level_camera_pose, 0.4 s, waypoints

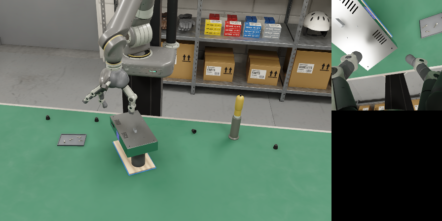R -177 835 1254, 0 100 0, -94 0 34, 96, tips 0 -67 176, 30 125 157, 0 53 178, -30 121 160. Base. Camera 1031, 2 56 83, 100 -3 0
R456709564500600500406500534096t500500500i500500500m500500500r500500500 B500500500

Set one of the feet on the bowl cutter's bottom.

R444710577502600502428500570065t500515500m500481500r500503497
